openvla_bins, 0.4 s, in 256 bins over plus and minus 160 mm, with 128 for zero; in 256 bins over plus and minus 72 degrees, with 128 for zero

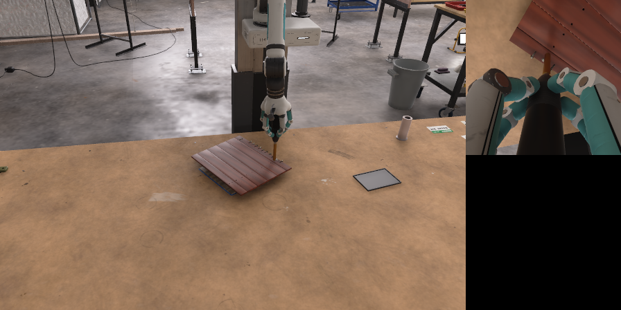R 161 -89 1364, 8 80 59, -36 -53 77, 27, tips 0 -20 146, 20 -7 147, 14 18 146, -12 18 146, -19 -6 146. Base. Camera 864, 0 -83 -56

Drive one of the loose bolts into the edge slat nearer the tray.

128 130 130 128 128 128 20 128 128 128 128 128 128 128 128 128 128 128 128 128 128 129 128 128 128
